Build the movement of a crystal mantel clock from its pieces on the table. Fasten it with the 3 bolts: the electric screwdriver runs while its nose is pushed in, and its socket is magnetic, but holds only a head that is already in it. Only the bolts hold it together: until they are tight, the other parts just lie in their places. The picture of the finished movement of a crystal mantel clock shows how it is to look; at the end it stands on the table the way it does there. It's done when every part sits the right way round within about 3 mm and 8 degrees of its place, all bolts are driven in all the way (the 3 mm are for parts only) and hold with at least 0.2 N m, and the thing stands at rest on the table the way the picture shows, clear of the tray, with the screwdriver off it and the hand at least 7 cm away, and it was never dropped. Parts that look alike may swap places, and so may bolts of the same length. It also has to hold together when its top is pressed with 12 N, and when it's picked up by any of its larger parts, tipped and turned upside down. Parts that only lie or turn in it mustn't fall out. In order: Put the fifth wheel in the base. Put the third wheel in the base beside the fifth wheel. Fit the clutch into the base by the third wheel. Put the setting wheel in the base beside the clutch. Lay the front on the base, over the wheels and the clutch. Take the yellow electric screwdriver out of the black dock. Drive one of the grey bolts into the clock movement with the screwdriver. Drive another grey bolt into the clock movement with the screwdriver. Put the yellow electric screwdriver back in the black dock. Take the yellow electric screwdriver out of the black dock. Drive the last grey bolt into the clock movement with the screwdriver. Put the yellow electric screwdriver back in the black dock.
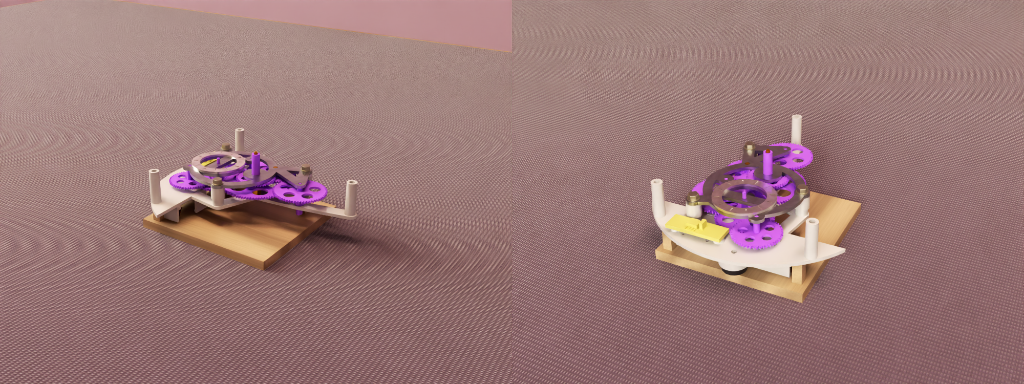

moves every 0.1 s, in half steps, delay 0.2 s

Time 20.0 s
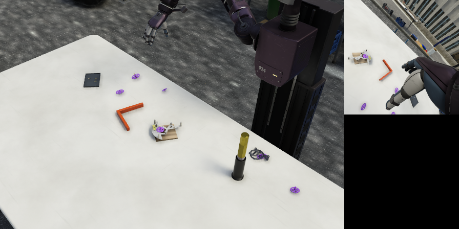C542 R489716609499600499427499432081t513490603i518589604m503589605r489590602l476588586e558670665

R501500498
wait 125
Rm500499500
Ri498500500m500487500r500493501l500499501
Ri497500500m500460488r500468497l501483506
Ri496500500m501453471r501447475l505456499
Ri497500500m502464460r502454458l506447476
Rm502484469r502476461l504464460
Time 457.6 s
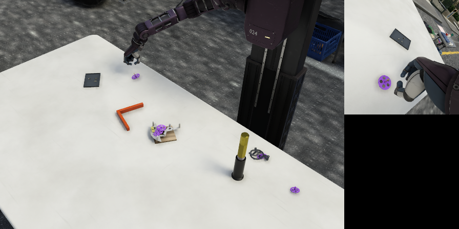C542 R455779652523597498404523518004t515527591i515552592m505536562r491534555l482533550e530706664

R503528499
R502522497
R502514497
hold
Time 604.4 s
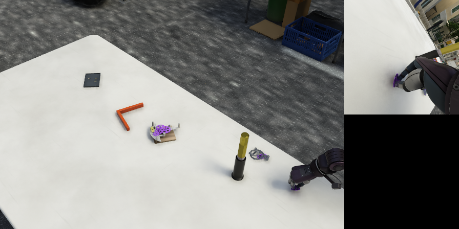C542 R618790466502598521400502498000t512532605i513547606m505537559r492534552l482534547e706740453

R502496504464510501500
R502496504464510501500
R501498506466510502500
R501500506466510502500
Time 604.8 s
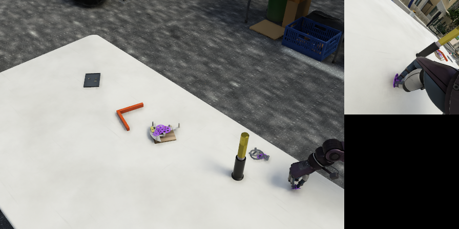C542 R618789466502600496400502504000t512532605i513547606m505537559r492534552l482534547e705739456

R501500506465512504500
R502500504465512504500
R502500504466510505500
R502502504466510505500
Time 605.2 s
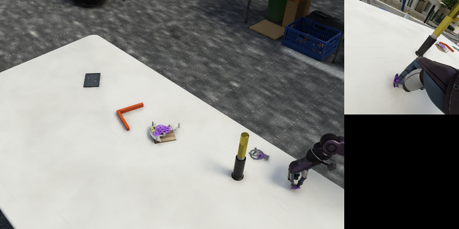C542 R618789467499596472401502511000t512532605i513547606m505537559r492534552l482534547e704738459

R502504504465510507500
R502506504465512507500
R503506502465510507500
R503508502465510507500
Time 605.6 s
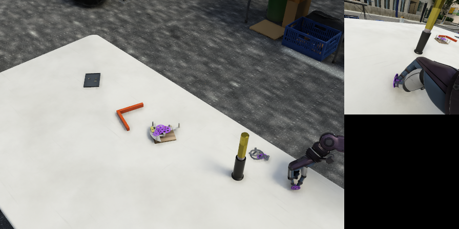C542 R618789467493587450402502517000t512532605i513547606m505537559r492534552l482534547e704738461

R503508502475508506500
R502508504
R501506503
R501504503
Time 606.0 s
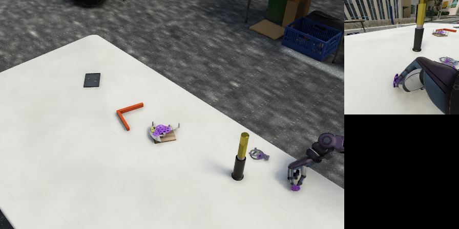C542 R618791468486575435403502523000t512532605i513547606m505537559r492534552l482534547e702737462

R502502504
R502502504
R503502502
R503504502
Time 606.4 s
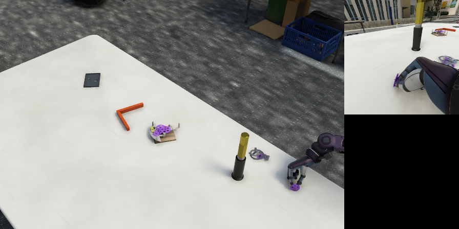C542 R618791469486575435403502523000t512532605i513547606m505537559r492534552l482534547e701736463

R503504502
R502504504
hold
hold
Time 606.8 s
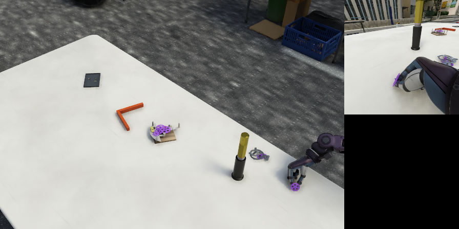C542 R618792469486575435403502523000t512532605i513547606m505537559r492534552l482534547e701736463

hold
hold
hold
hold
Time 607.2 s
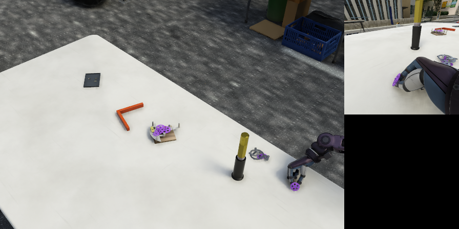C542 R618793470486575435403502523000t513532605i513547606m505537559r492534552l482534547e701736464

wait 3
Rt500502499i500498499
Rt500499500i500501500
Rt500498500i500503500
Rt500496500i499504500
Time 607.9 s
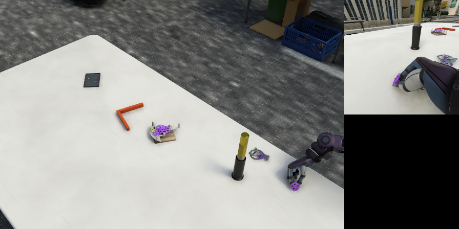C542 R618793470486575435403502523000t512532605i513547606m505537559r492534552l482534547e701736464

Rt500494500i499505500m500500501r500500501l500500501
Rt500495500m500500502r500500502
Rt500497500i500502500m500499503
Rm500500502r500500502l500500501
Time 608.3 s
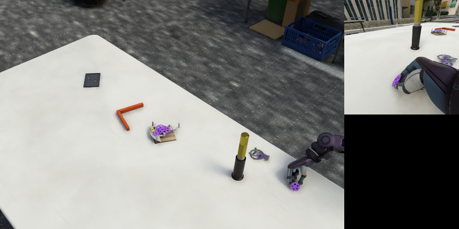C542 R618793470486575435403502523005t512527605i513552606m505537559r492534552l482534548e701736464

R503498502507500500500m500500502l500500501
R506496509519502500500r500499501l500499502
R506488513530504497500e526514485
R506478513534502495500
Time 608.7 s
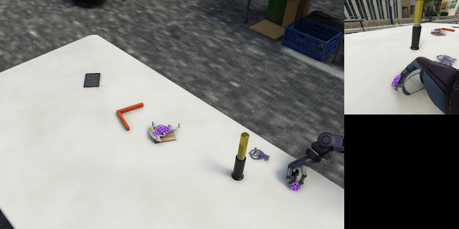C542 R619793470486577437403501524007t512526605i513553606m506537562r492534555l482534549e701736463

R502470508535502493500
R501466506536500492500
R502462501537500490500
R501458498537500490500
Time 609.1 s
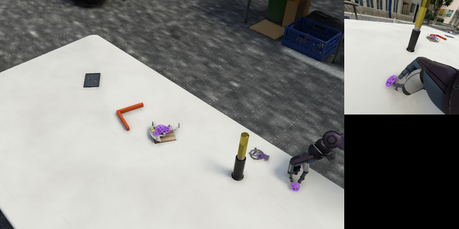C542 R620789474488589457403499525007t512526605i513553606m506537562r492534555l482533550e706738461

R500456496537500490500
R501456494536500492500
R500456496536500492500
R500460496533500492500
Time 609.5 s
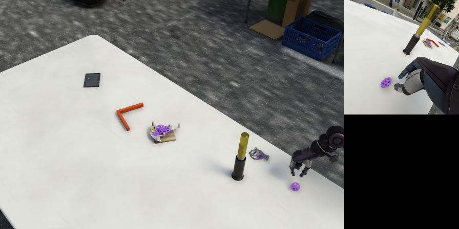C542 R620781474494598480403500525007t512526605i513553606m506537562r492534555l482533550e709740459

R499470497525500494500
hold
hold
hold
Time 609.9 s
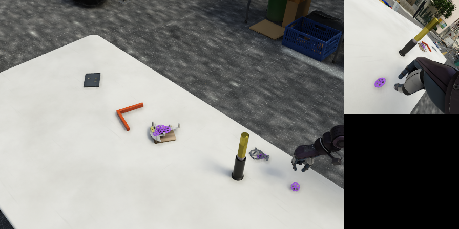C542 R620774475499600500403499525007t512526605i513553606m506537562r492534555l482533550e708740457

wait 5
R501498498t500498500i499503500
Rt500488502i499514502
Rt500475501i499527500
Rt501469499i500531498
Rt501475497i501523496
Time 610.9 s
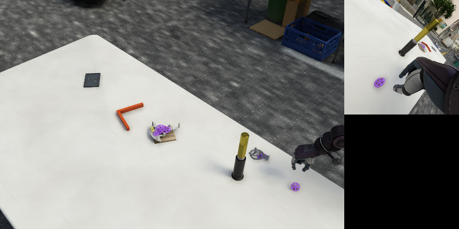C542 R620774475499600500403499525017t512519606i512561607m506537562r492534555l482533550e708740457

Rt500485497
hold
hold
hold
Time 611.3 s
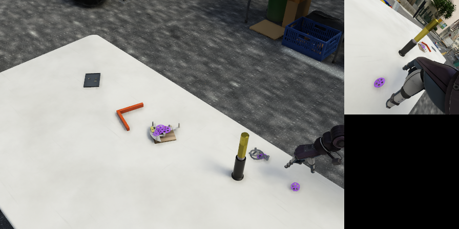C542 R620774475499600500403499525058t513491604i513586605m506537562r492534555l482533550e708740457

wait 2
Rt500501500i500499500
Rt500509500i499492497
Rt500512496i500488491
Rt500515490i500490489
Rt500513487i501491488
Rt501511491i500497494
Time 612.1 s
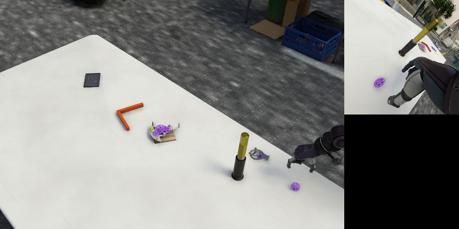C542 R620774475499600500403499525043t513500602i513574600m506537562r492534555l482533550e708740457

Rt500504495i500496497
Rt500503498i500497499
Rt500502499i501496499
Rt500508499i501491498m500500498r500501498l501501498
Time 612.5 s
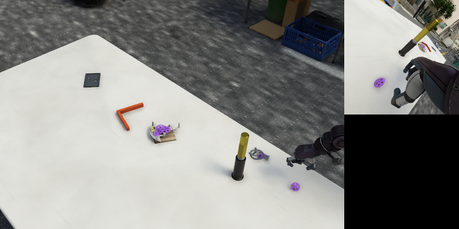C542 R620774475499600500403499525029t513511591i513568592m506537562r492534555l482533550e708740457

Rt501513498i502487496m500500497r500500497
Rt500499500i500501500m499500500r500500501l501500500
Ri499506502m500500502l500500501
Rm500500502r500500502
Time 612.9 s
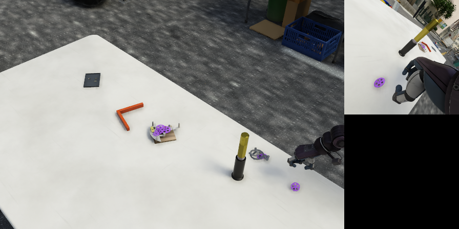C542 R620774475499600500403499525014t514520589i515557589m505537560r492534553l482534548e708740457

Rl500500501
hold
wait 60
R501500498503500499500
R500506493514500497500
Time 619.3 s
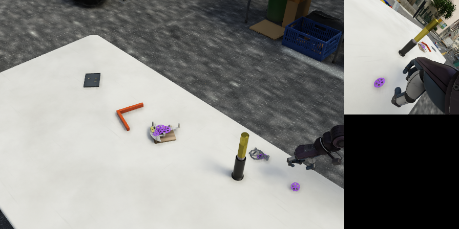C542 R620774475499600500403499525026t513513590i513565592m505537562r492534555l482533550e708740457

R497512486529498492500
R497516482537498490500
R496516481539500491500
R497516482540500492500
